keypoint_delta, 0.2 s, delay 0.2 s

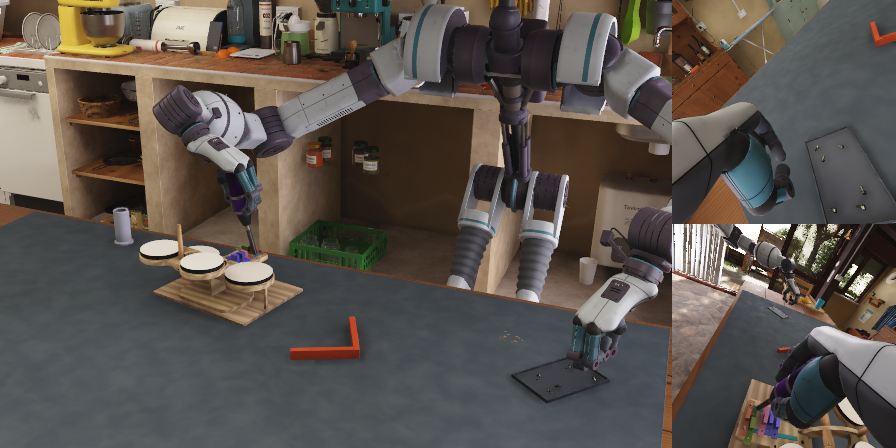R -205 597 1628, 19 98 0, 72 -14 -67, 25, tips 23 37 153, 33 80 154, 10 83 153. L 444 716 1159, 0 100 0, 78 0 63, 0, tips 24 -44 134, 27 -72 136, 9 -54 93. Base. Camera 1547, 0 37 93, 100 0 0

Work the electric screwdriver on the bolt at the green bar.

R500500500511498490490502510t500526491i498492498m499484494 L500500500t500500500i500500500m500500500 B500500500
